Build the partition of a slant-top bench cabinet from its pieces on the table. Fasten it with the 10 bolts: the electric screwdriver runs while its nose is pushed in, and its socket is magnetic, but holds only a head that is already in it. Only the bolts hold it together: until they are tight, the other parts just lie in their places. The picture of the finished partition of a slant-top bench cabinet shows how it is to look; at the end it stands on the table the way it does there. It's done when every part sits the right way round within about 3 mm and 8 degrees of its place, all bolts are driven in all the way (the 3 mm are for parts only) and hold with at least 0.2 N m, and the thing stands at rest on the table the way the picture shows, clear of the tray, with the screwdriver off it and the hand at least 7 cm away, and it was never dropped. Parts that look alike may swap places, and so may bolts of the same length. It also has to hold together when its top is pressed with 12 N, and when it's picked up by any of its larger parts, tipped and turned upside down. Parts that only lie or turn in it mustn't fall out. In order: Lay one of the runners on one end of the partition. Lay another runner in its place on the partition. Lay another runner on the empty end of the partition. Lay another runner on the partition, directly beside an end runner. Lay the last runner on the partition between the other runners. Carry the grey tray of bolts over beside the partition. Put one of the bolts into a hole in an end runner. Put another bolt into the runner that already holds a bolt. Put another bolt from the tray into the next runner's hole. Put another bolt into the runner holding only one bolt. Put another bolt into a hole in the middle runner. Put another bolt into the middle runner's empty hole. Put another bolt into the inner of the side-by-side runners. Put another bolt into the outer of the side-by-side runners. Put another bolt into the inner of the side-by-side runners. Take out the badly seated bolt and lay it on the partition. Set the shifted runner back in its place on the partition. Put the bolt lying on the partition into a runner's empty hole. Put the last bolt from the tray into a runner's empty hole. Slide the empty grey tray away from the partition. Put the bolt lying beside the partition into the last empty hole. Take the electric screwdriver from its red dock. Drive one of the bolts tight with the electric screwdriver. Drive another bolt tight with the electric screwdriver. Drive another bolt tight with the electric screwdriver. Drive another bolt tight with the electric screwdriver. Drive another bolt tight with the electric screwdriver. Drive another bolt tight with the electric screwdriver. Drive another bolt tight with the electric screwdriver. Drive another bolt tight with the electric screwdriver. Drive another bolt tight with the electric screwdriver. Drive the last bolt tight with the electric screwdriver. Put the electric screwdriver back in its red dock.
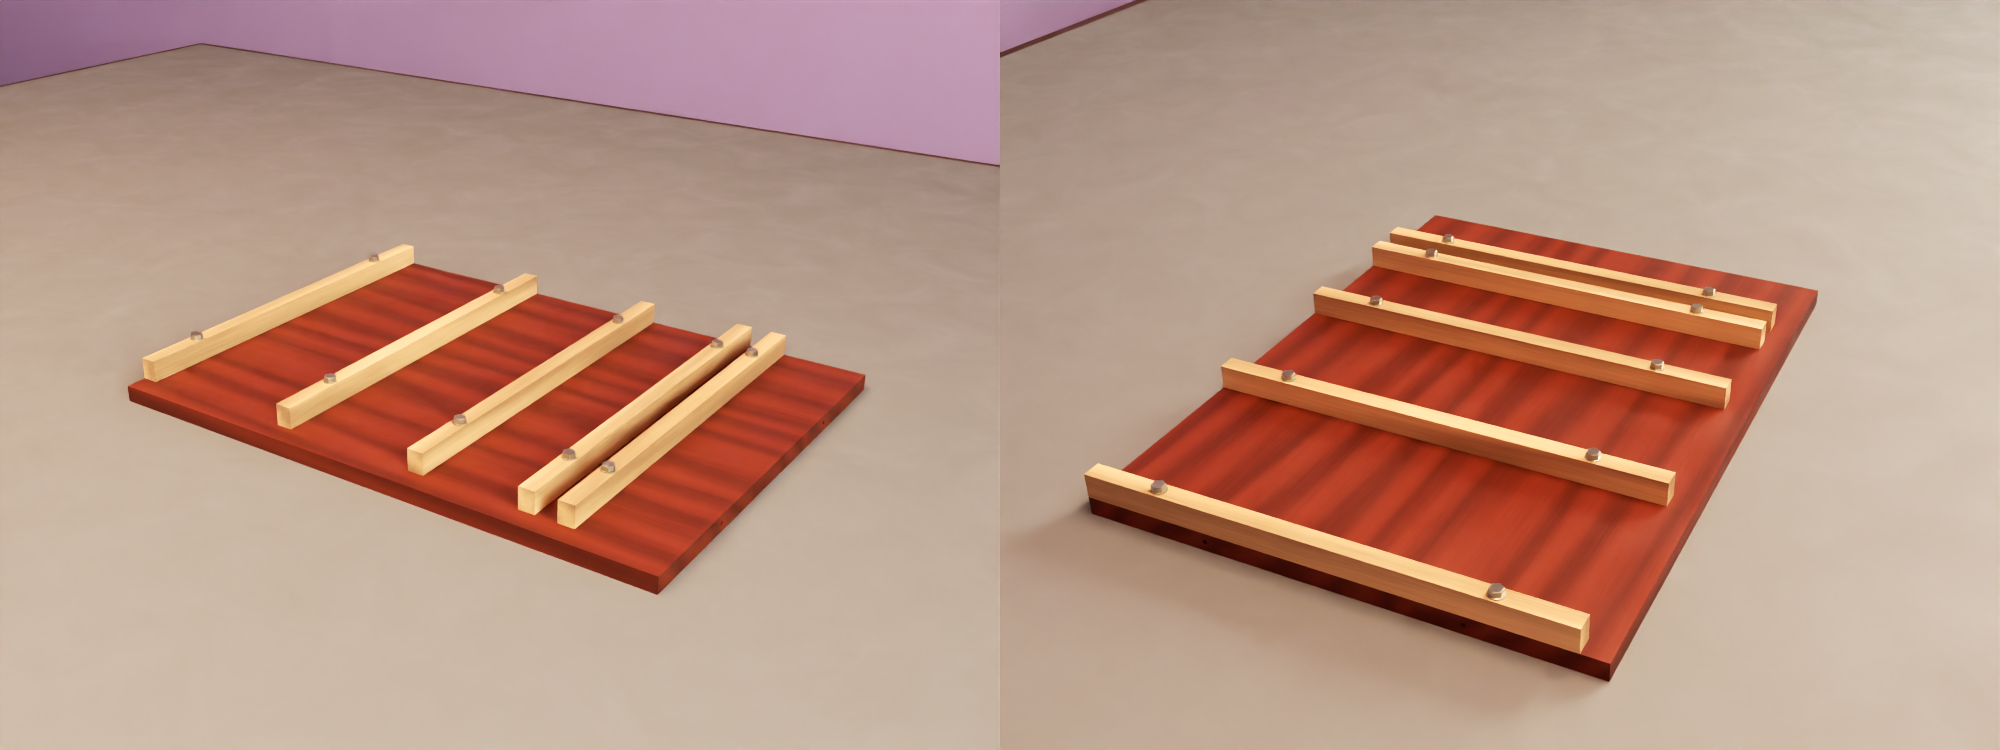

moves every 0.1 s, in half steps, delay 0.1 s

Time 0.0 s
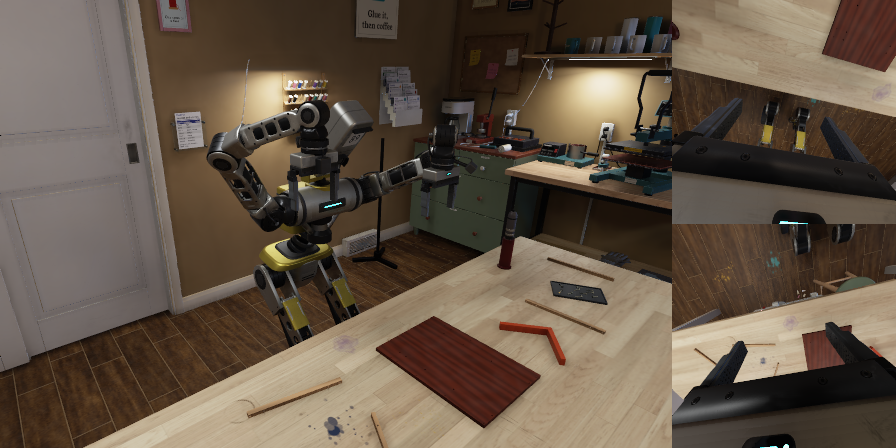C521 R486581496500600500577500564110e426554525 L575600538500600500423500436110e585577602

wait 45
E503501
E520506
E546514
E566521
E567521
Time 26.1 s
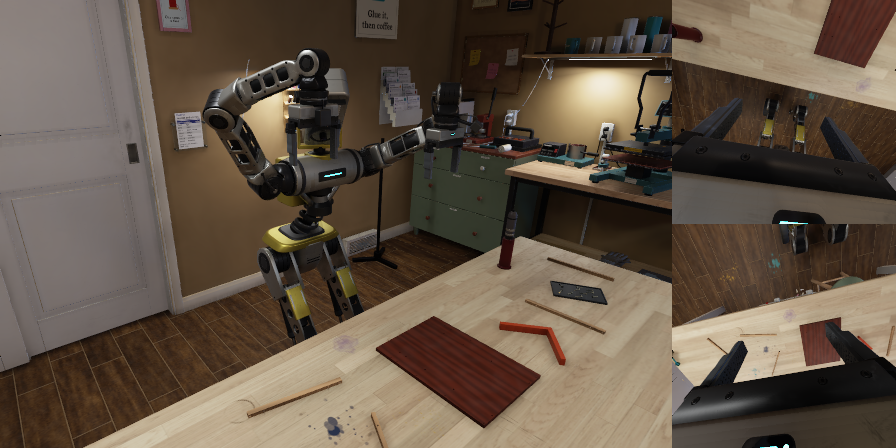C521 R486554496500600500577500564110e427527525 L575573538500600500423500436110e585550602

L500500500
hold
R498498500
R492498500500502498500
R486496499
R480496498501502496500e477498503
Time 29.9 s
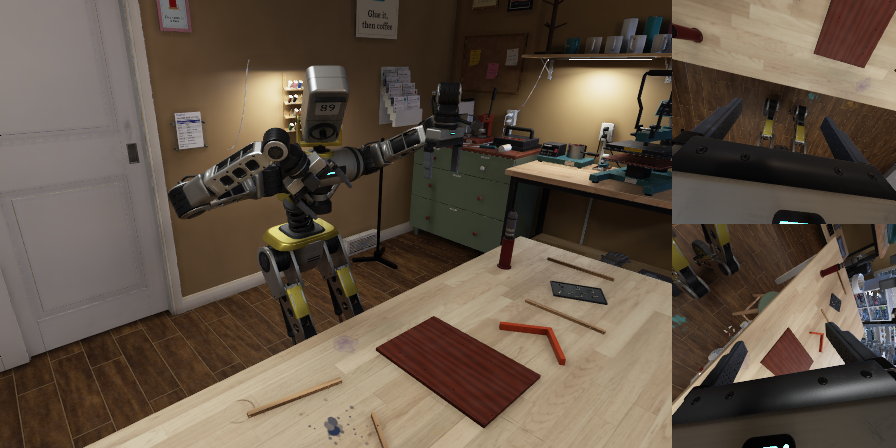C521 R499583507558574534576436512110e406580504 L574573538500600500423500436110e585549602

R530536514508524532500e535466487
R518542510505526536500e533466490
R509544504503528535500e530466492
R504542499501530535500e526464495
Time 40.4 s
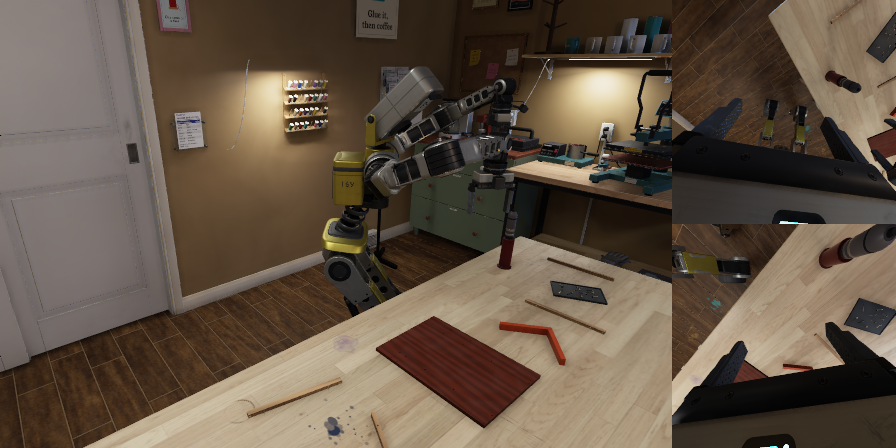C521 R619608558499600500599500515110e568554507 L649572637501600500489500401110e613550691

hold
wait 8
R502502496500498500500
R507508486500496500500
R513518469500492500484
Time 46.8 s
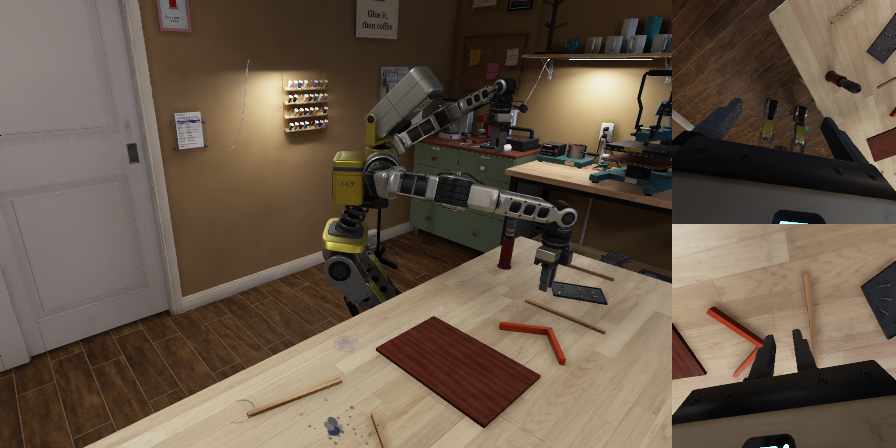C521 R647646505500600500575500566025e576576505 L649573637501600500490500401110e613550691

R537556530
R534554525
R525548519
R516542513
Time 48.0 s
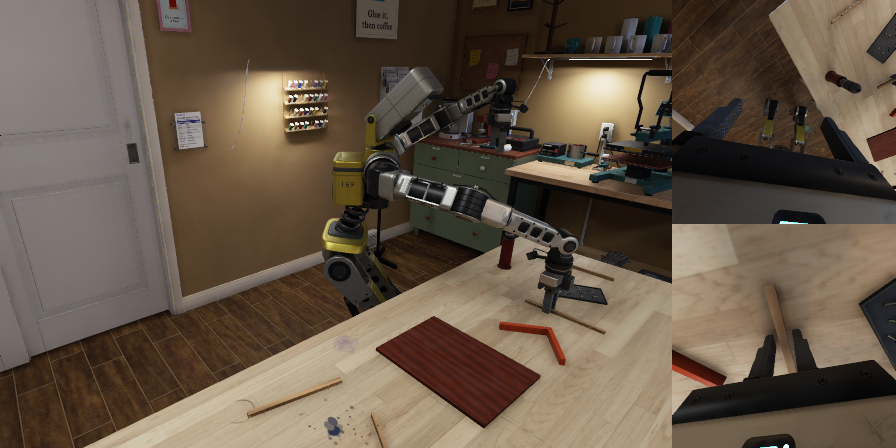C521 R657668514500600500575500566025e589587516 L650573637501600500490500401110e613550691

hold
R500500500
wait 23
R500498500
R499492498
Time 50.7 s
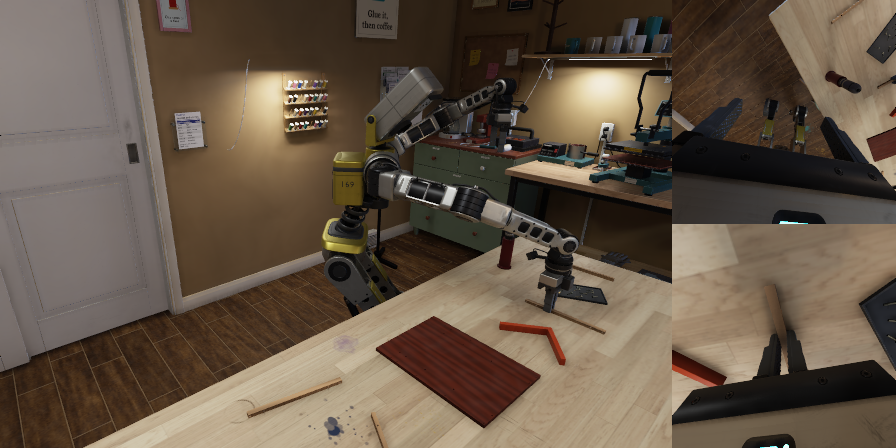C521 R657668514500600500575500566010e589587516 L650573637501600500490500401110e613550691

R497482499
R498468501
R497456502503500501500
R492448513506498498500
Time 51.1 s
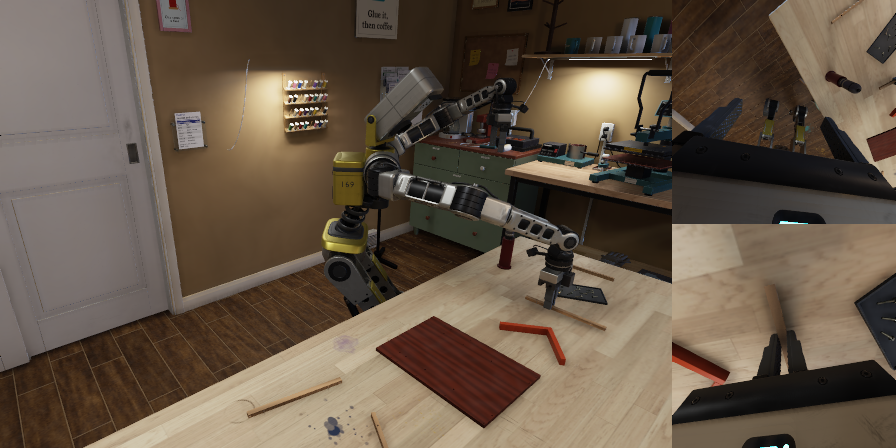C521 R656664514500600500575500566010e588585515 L650573637500600500490500401110e613550691

R483444528508496494500
R475438546515494490500e455462465
R468434560521492488500 L499500498
R464432568523490487500 L497504485495504503500e499494498
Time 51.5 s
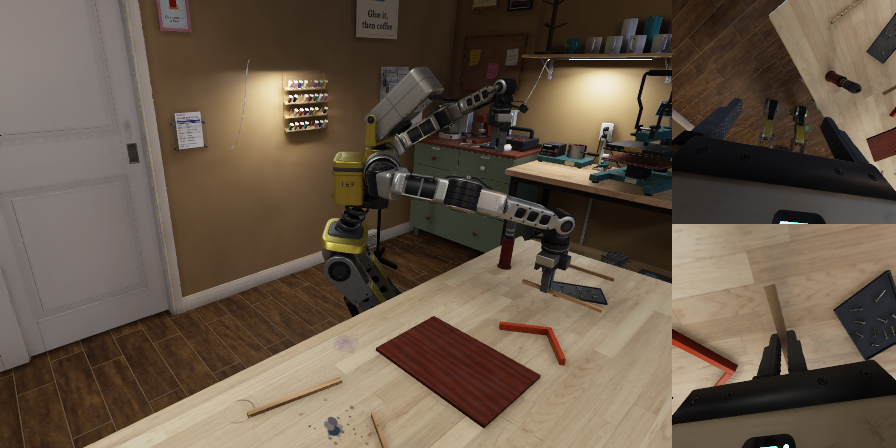C521 R652650521506599509572490568010e578576507 L650573637500600500490500401110e613550691

R463430574521490485500 L494510466489508505475e497492492
R464428575523490484500 L491516441481512508500e500494483
R463430574523488484500 L489520420473516514460
R465428572523488484500 L486524405467518515460
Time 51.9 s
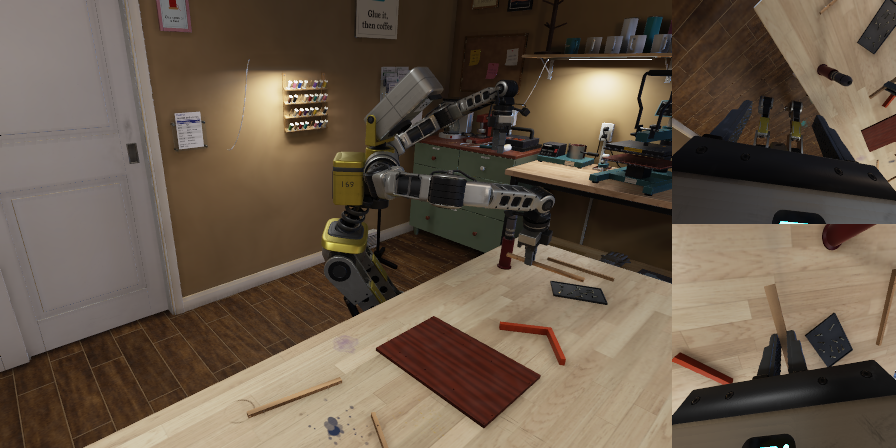C521 R645637535515596523566473570010e569573501 L648575630496600492484491402085e612549689

R466428571522490483500 L483530400464520515469e519534468
R470424574524490481500 L479528398462522516500
R471424575524490481500 L478526396461522514500
R469428575522492483500 L480526395460520513500
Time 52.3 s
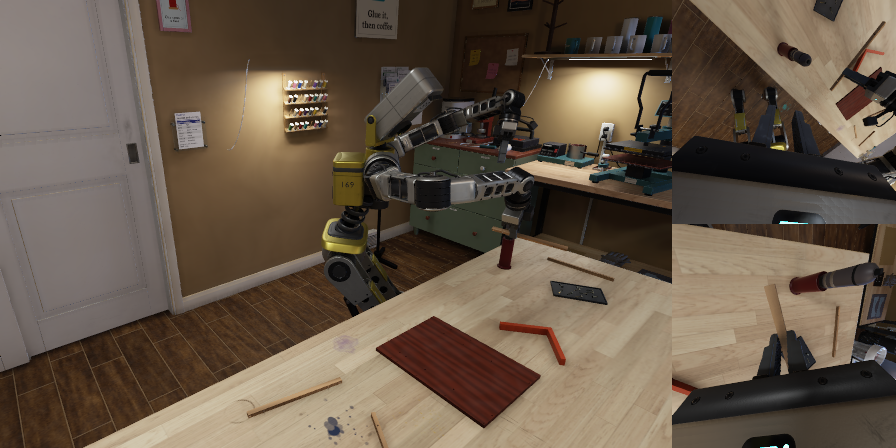C521 R637618553526587543553450569010e557573497 L644581606479592466471461413024e618558679

R467432573521492481500e473494492 L481526397461518510500
R470436566519492482500 L481524404462516509500
R474444558518492483500 L484522419467512508500
R482460541512494489500 L489516442476508504500
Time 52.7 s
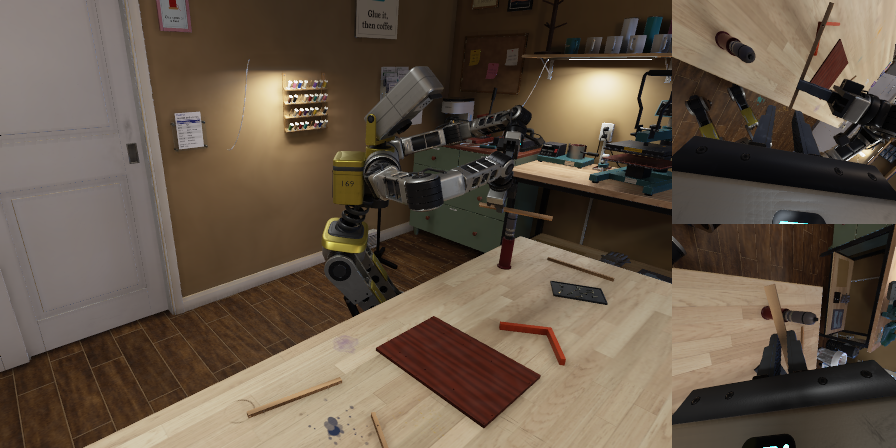C521 R631605566534577555543436564010e553572496 L640586586468579447465438429024e620566673

R488474525507496493500 L494508463484506501500
R493488512 L498504482
R499496503502500499500
L500500500
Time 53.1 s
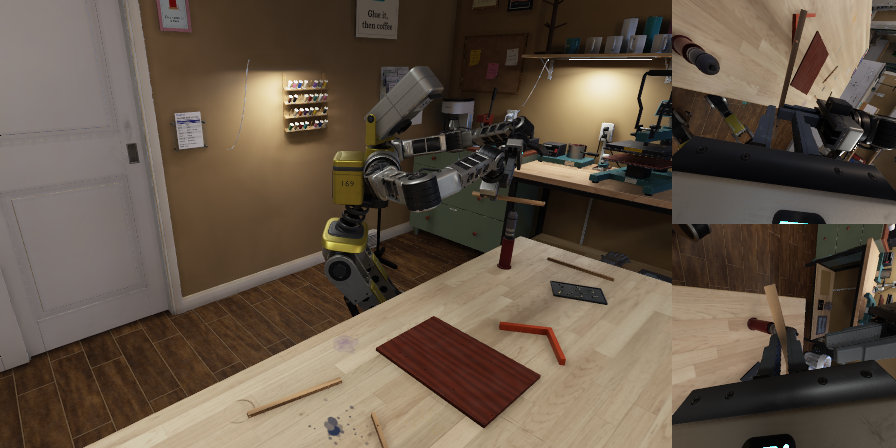C521 R628599573536571560537430561010e552573496 L638588577464571439463429440024e621571668

hold
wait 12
L501502497
L500506493
L500514486
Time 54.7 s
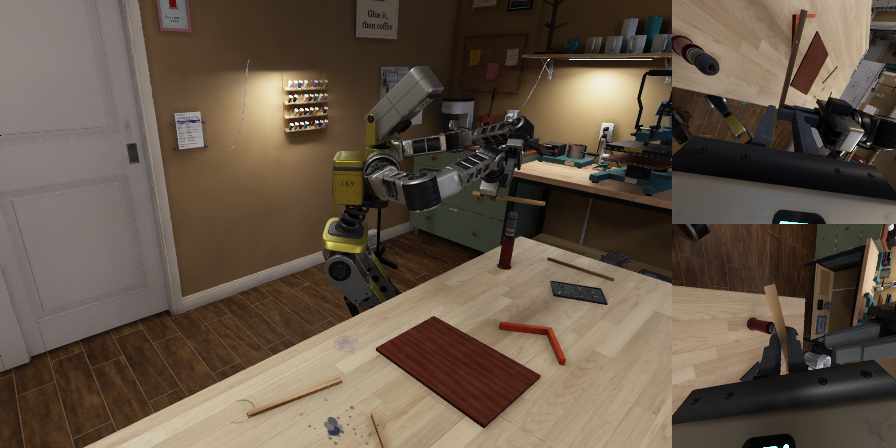C521 R628599573536571560537429560010e552573496 L638588577464571439463429440024e621571668

L499520481
L500524476
L501524473
L496524473
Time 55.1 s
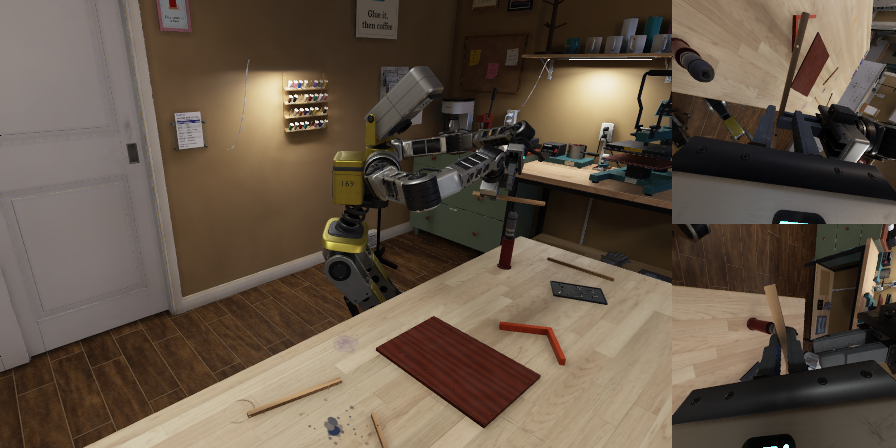C521 R628599573536571560537429561010e552573496 L639592573464571439463429439024e621573665

L495522479
L494520485
L494516487500500500500
L495512489
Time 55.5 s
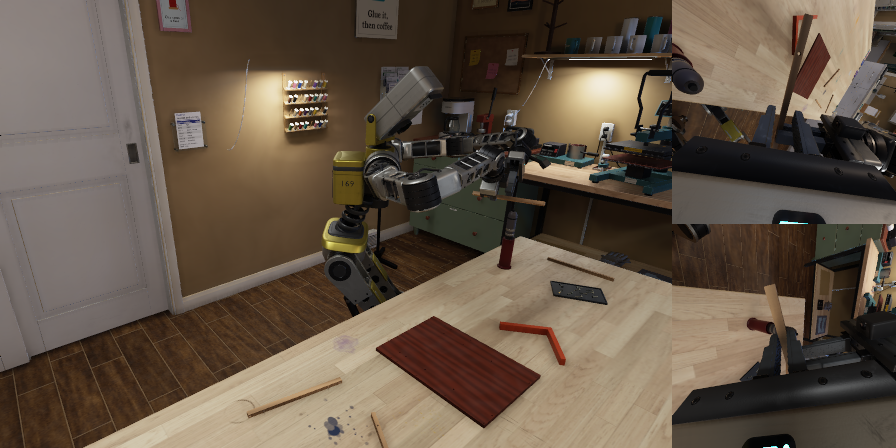C521 R628599573536571560537429561010e552573496 L638598568464571439463429440024e620576661

L495508493
hold
L500500500
L500500500500500500476
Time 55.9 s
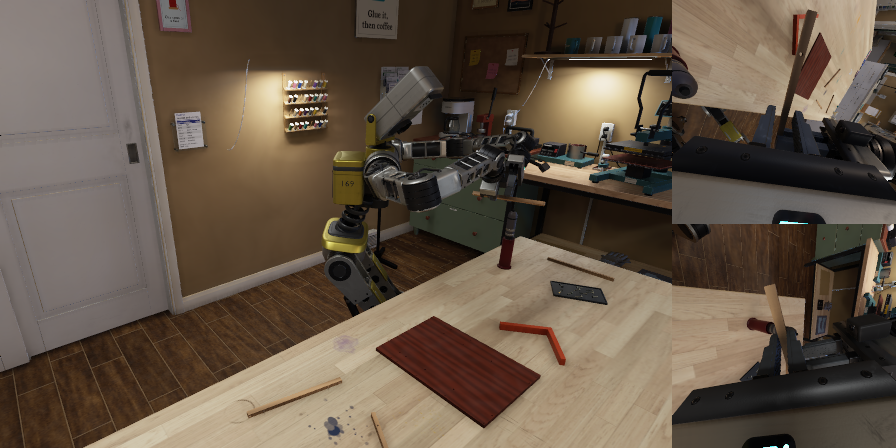C521 R628599573536571560537429561010e552573496 L637599567464571439463429440024e620576660

hold
hold
L500500500
hold
hold
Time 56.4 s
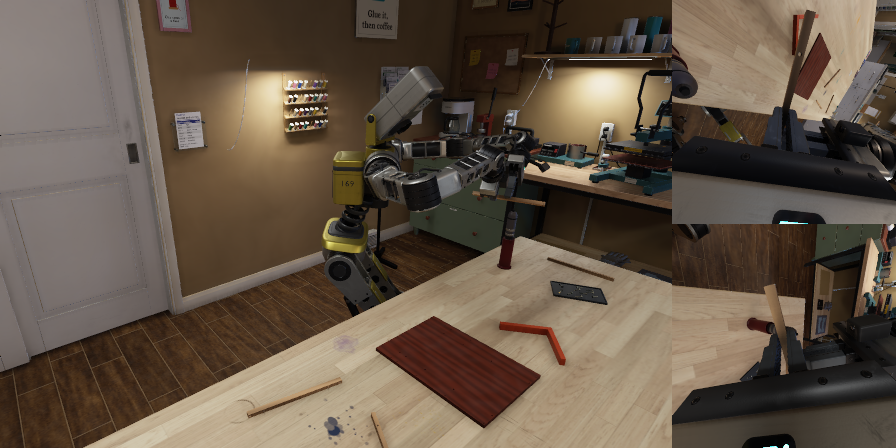C521 R628599573537571560537429560010e552573496 L637599567464571439464429439007e620576660

hold
hold
hold
hold
R500500500500500500517
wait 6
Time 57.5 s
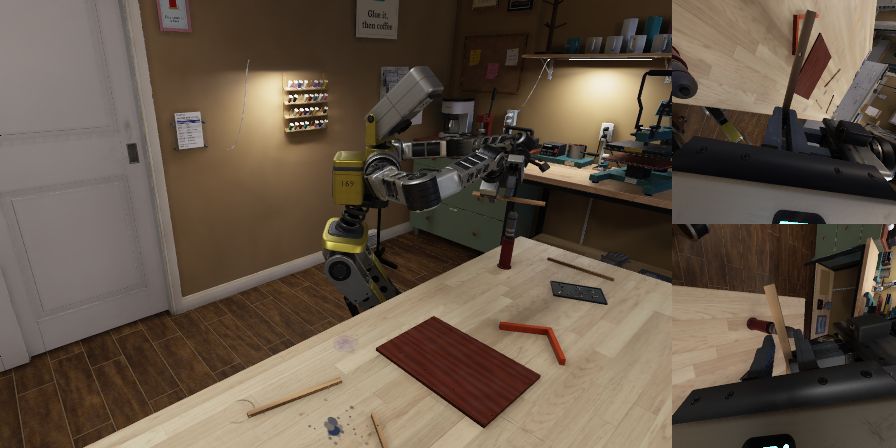C521 R628599573537571560537429561027e552573496 L637599567464571439463429440007e620576660

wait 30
R499496498 L501498504502496503500
R495492493 L500496514508488509500
R491486487 L499490530518474516500
R488480482 L494484545528458527500
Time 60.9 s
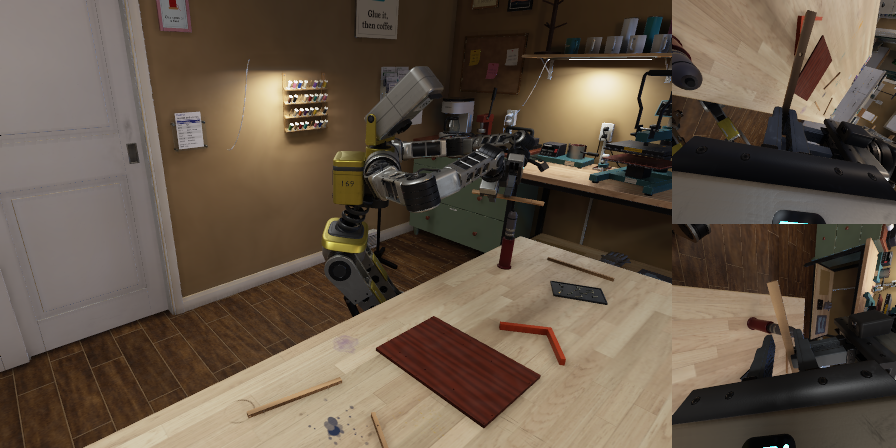C521 R627597571537571560537429560027e551573495 L637598570465572441475432431007e621575663

R487478477498502504500 L494480559535446534500
R485482474495508511500 L494482569540438538500e496454558
R485492474490518521500 L495484574544432540500
R484508477486528533500e514474507 L496488575543428538500
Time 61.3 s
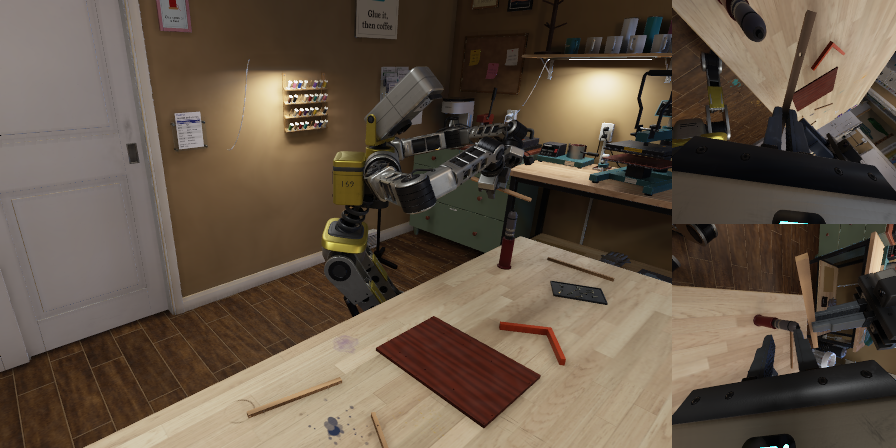C521 R624594567535574557543433560027e548573495 L635595582469579447520451415007e621568673

R488522482479536541500 L494492577542426537500
R490530482475542546500 L494494579540424533500
R490534482471548546500 L495494581539422532500
R489534481468552541500e546454529 L497496582537420530500
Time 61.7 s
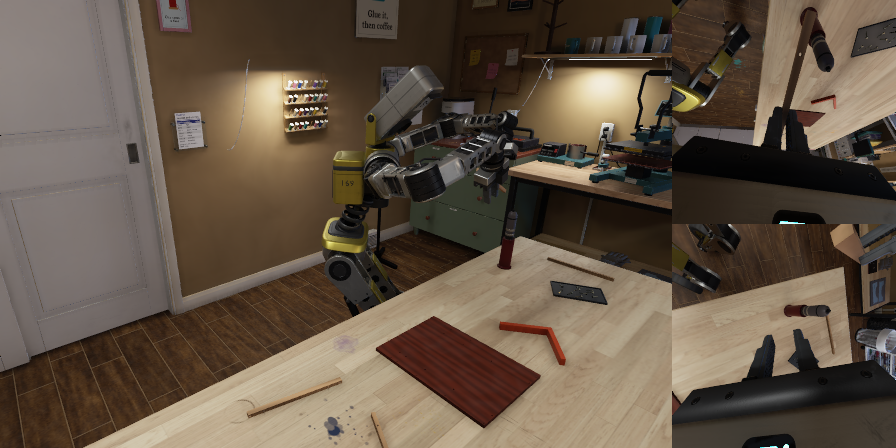C521 R622599562522591535577461551027e554567497 L634593600475586456573488433007e618559686

R490532482469550536500 L499500580536420528500
R490528482470546530500 L499502580534418525500e468464549
R491524487474538522500 L497504577533418524500
R494516492481526515500 L495506574532416522500
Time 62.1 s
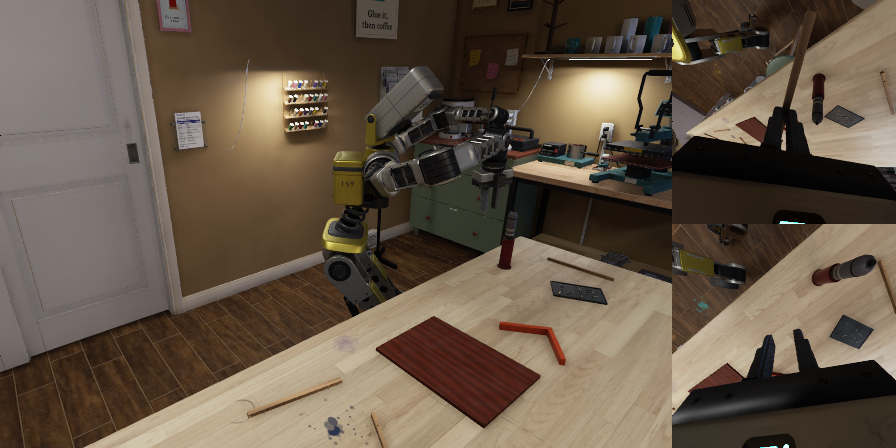C521 R620605558505600508597493524027e564558504 L634593617480592466598517489007e612551698

R498510497488514508500 L496506573531416517500e463466538
R499504498495506503500 L499508573530414516500
L497510574526412514500
L495514578527412511500e457474536
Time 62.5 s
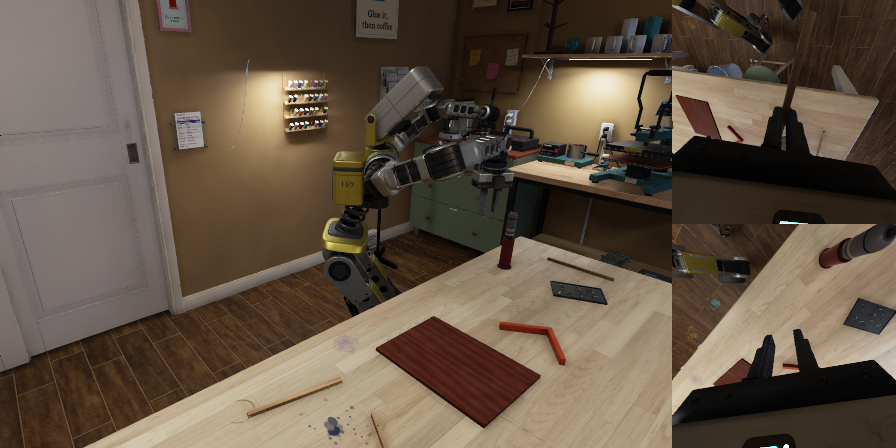C521 R619607558500600500599500515027e568556507 L633595635487596477575524561007e601543709

L495516578526412509500
L495518574523412506500
L496522575522412504500e467496537
L499528576521410503500e477516545
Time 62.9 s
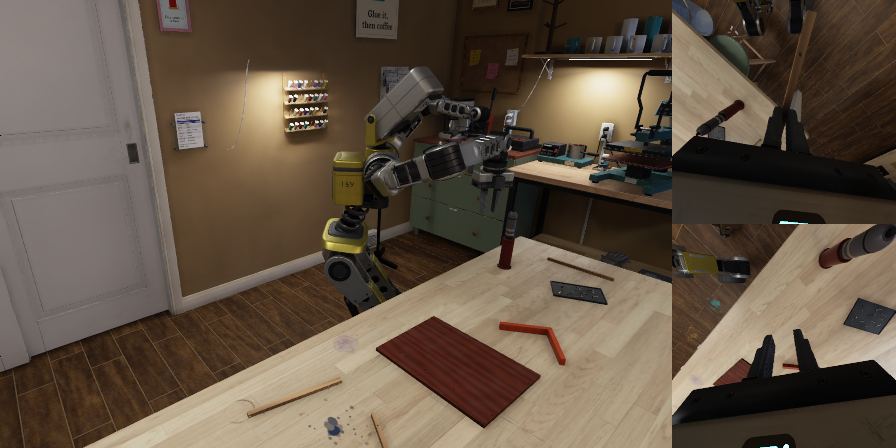C521 R619607558500600500599500515027e568556507 L632598650493599487527515595007e594540715

L499532573517414500500e484528547
L496532568515422497500e487538548
L497526556512436497500e490534538
L500520539509456499500
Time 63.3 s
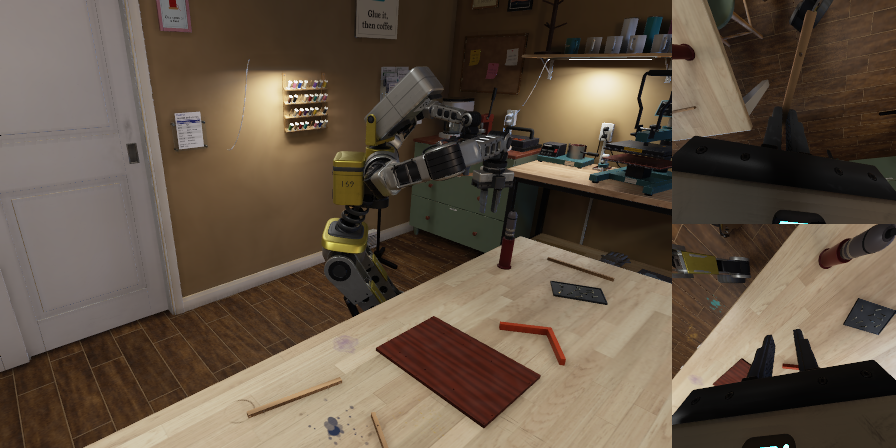C521 R619607558500600500599500515027e568556507 L631605665499600496467503594007e590545725

L502512521506474498500
L500506507
hold
hold
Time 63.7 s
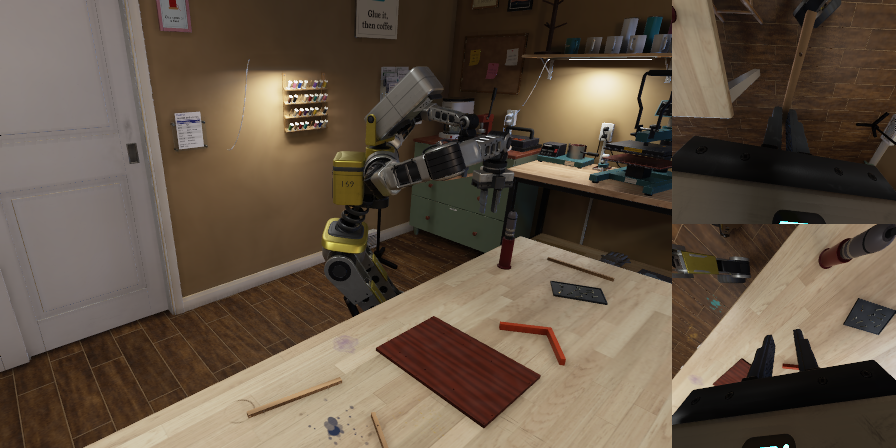C521 R619607558500600500599500515027e568556507 L631607669500600500452500588007e589548728

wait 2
B500500497
R498500497500502500500 L502500496 B500500492
R493500490500504500500 L505500487500504500500 B500500485
R489500484500504500500 L508498480500506500500 B500500478
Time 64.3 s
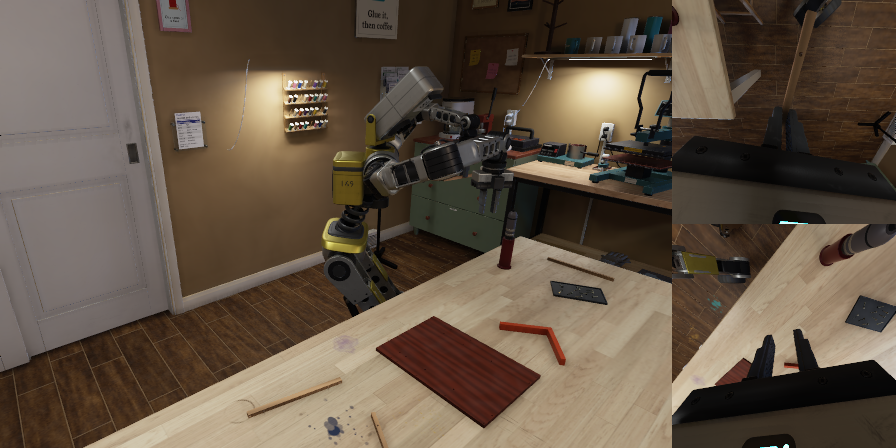C521 R617607556500600500599500513027e566556506 L632607667500600500454501589007e590547727

R484500482500506500500 L508500477500506500500 B500500471
R484500482500506500500 L508500477500506500500 B500500465
R484500482500506500500 L507500479500506500500 B500500458
R483500483500506500500 L506500479500506500500 B500500452
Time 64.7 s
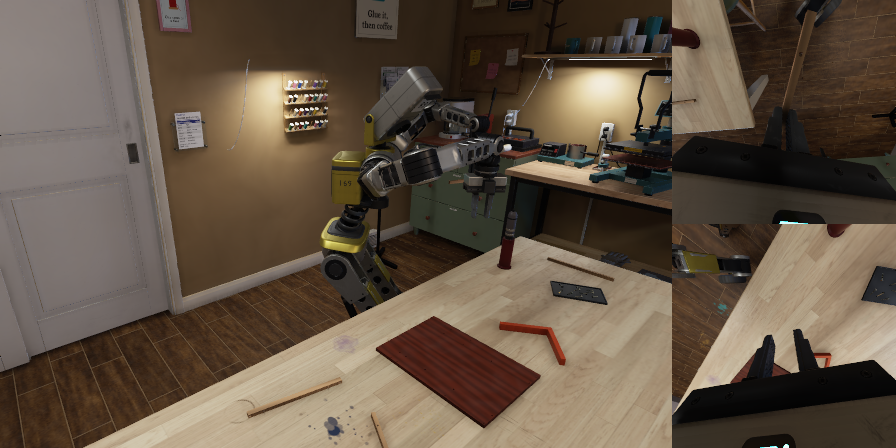C521 R605607542500600500600500497027e547558500 L638607650500600500469500595007e605546714

R484500485500506500500 L504500478500506500500 B500500447
R485500487500506500500 L503500480500504500500 B500500442
R484500490 L501500482500504500500 B500500437
R484500491500504500500 L500500482500504500500 B500500433
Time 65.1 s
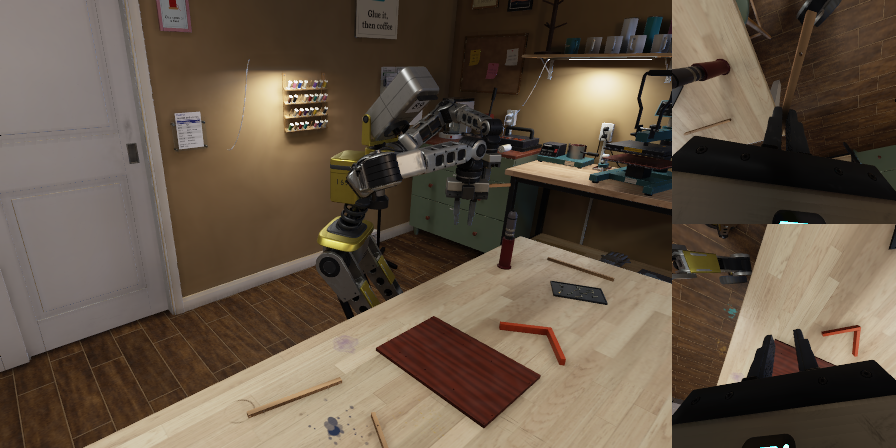C521 R586607528500600500597500476027e520560498 L641607626500600500490500599007e621545695

R486500492500504500500 L501500483500504500500 B500500429
R487500494500504500500 L500500486498504499500 B500500425
R487500494500504500500 L499500487498504499500 B500500422
R489500496 L497498489500504500500 B500500420
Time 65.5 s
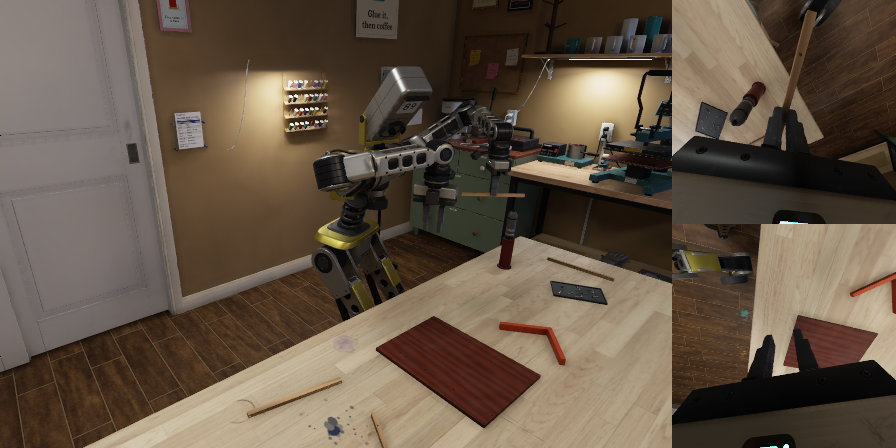C521 R563607518501600500589500454027e497562501 L639607601500600500512500599007e632545677

R490500498500502500500 L496498489 B500500418
R492500499 L499500493500502500500 B500500417
R494500500499502502500 L497502495 B500500417
B500500417
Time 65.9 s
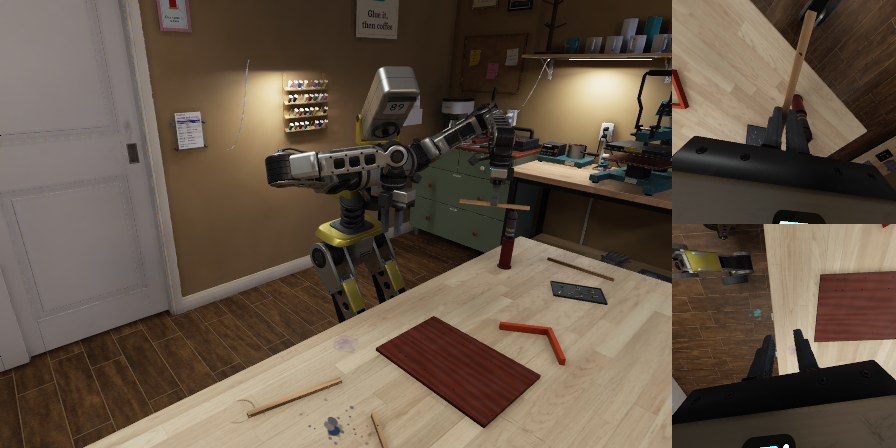C521 R534607513501600500574500433027e465563513 L628607573500600500538500592007e642545647

R498500500 B500500417
B500500417
R502500500 B500500419
R504500500 L502498502 B500500422
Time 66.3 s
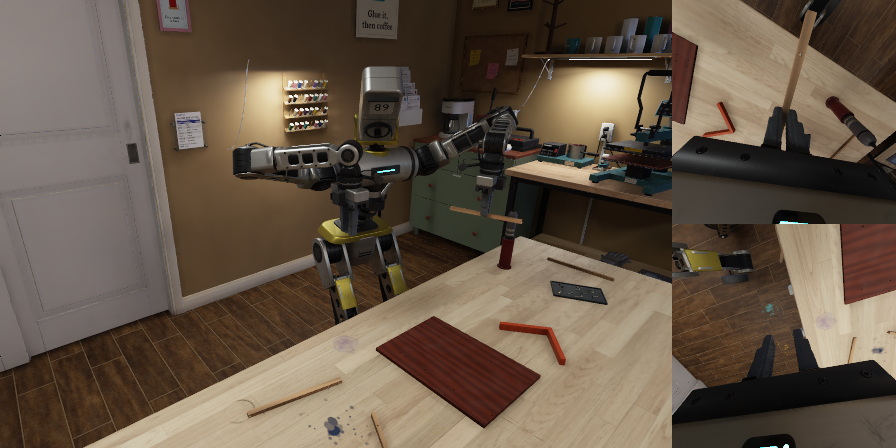C521 R505607515500600500554500416027e439563533 L612607550500600500560500580007e644545618

R508498497500498500500 L506500506 B500500425
R508498497 L507500507498498500500 B500500427
R510500498500498500500 L507500507500496500500 B500500431
R511500495500496500500 L510500506500496500500 B500500436
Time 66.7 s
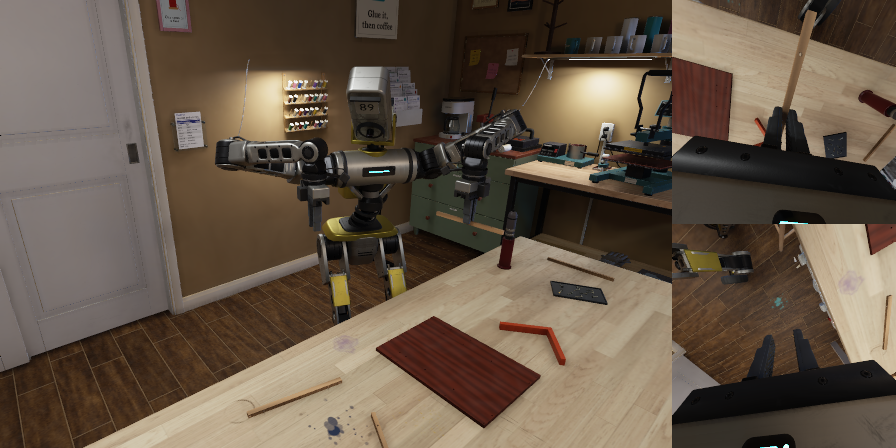C521 R483607523500600500535500406027e422562556 L594607534500600499576501565007e640545593

R513500494500496500500e510486493 L512500507500496500500 B500500441
R514500493500496500500 L514500510500496500500 B500500445
R514500492500496500500 L514500509500496500500 B500500451
R516500491500496500500 L515500509500496500500 B500500457
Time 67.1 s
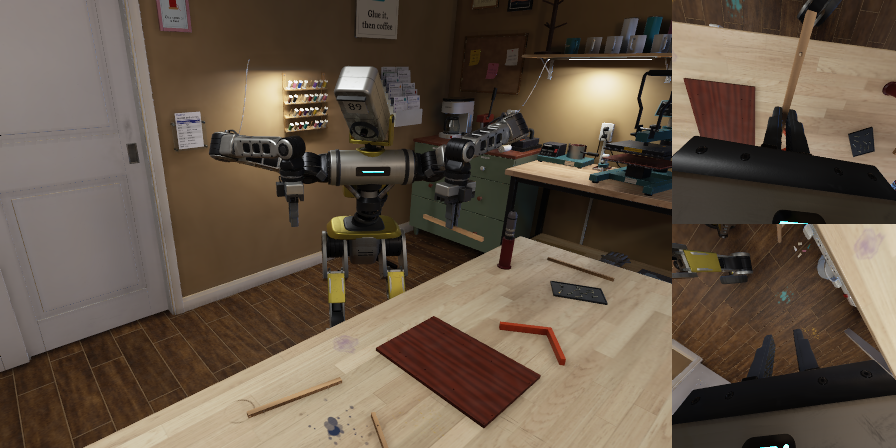C521 R468607531500600500520500402027e413560575 L580607525500600500585500553007e635545575

R517500489500494500500 L518500509500494500500 B500500463
R518500488500494500500 L521500509500494500500 B500500469
R518500487500494500500 L521500509500494500500 B500500476
R518500487500494500500 L521500508500494500500 B500500483
